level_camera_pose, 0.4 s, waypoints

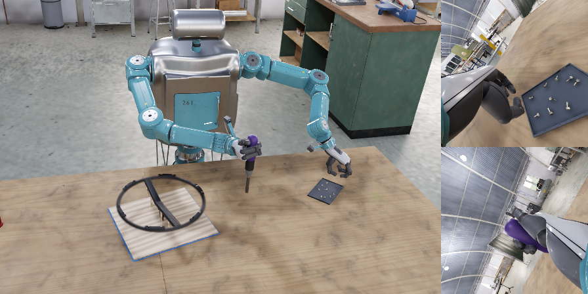R 187 737 1227, 89 -38 -25, -26 3 -97, 0, tips 64 97 78, 21 30 78, 5 27 65. L 535 1048 1522, 8 100 -4, -89 9 46, 4, tips 18 -33 107, 18 -61 108, 7 -43 74. Base. Camera 1093, 3 52 85, 100 -5 0
R547684557589462475474503403000t500500500i500500500m500500500 L634762631508600496411509546004t500500500i500500500m500500500 B500500500

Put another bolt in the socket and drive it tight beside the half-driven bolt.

Rt500499502i501501487m501506493 L633763630508600496412509547004m500501500
